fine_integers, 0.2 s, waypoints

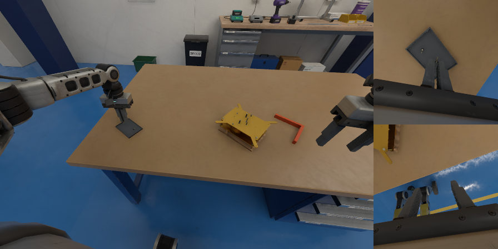R 419 -300 212, 0 0 -100, 0 -100 0, 60. L 508 410 61, -9 -2 -100, -21 98 0, 6. Base. Head 14 45. Camera 119 19 496, 69 17 -71, 24 -97 0
41941,-30016,21238,-31378,52,-26,6006,50780,40980,6118,3185,-30360,130,611,0,0,0,2390,7858

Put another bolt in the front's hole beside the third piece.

41940,-30013,21231,-31377,51,-28,6006,50780,40980,6417,3164,-30359,128,48,2,0,0,2384,7858
